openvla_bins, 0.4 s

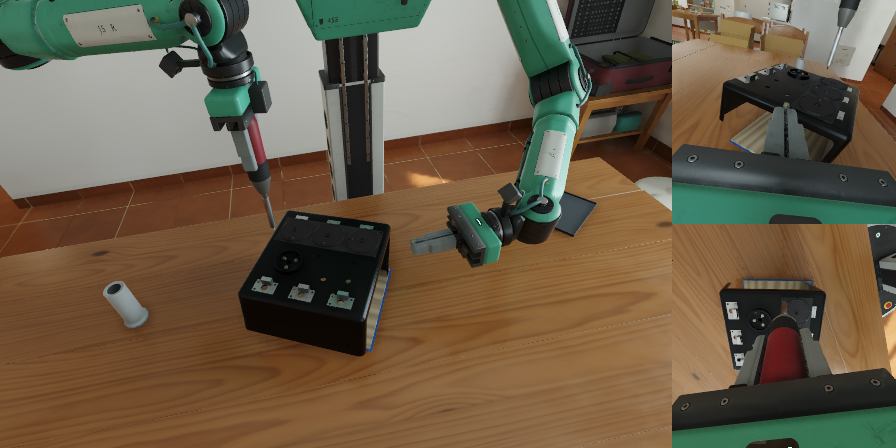R -133 -110 590, 9 74 67, 10 -68 73, 36. L 144 38 639, -97 23 -1, -17 -66 74, 2. Camera 624, -8 -74 -67

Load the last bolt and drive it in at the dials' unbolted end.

128 131 131 128 128 128 1 128 128 128 128 128 128 0
